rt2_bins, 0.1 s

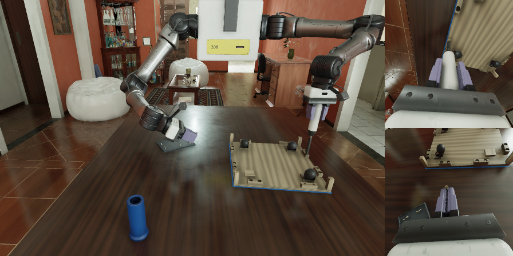R 476 -167 83, -8 88 -47, 99 10 1, 2. L 488 280 181, 3 -1 -100, 0 -100 1, 30. Base. Camera 1295 -159 466, -92 -1 -39, -1 100 1

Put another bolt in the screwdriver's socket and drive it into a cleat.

0 130 130 127 137 129 115 254 128 128 128 128 128 128 252 128 128 128
